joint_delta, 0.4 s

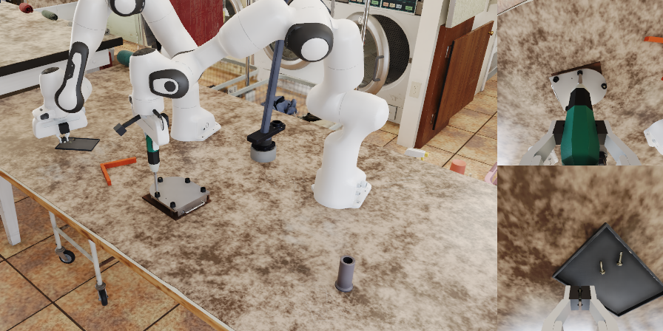R joints -18 26 -14 137 20 19 54, 463 -640 36, 0 0 -100, -97 22 0, 3. L joints -8 24 55 114 -24 54 42, 488 -52 234, 0 0 -100, -32 -95 0, 33. Camera 1308 1005 924, -67 -55 -51, -64 77 2

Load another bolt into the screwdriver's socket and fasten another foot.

R500500500500500500500503 L501501499501499499500467
